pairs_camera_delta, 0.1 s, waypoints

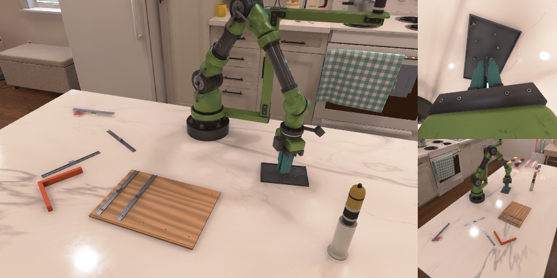R 237 90 963, -4 85 53, 29 52 -80, 11. Camera 632, -1 -84 -54

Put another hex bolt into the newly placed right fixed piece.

position x=+4 y=+0 z=+1
